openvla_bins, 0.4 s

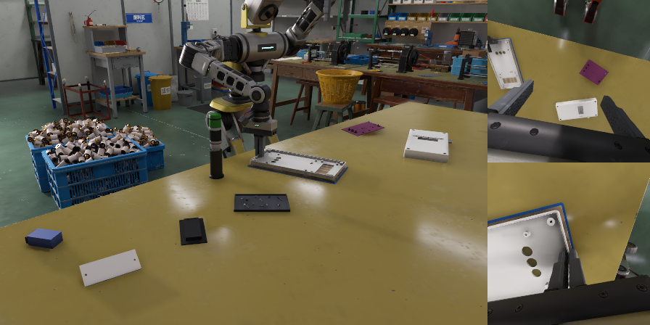R 56 -33 1379, 0 94 35, -88 -16 45, 5. L 352 -548 1488, 0 93 36, 73 -25 63, 110. Base. Camera 490, 0 -93 -36

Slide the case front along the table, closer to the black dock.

109 123 138 128 128 128 1 128 128 128 128 128 128 255 128 128 128
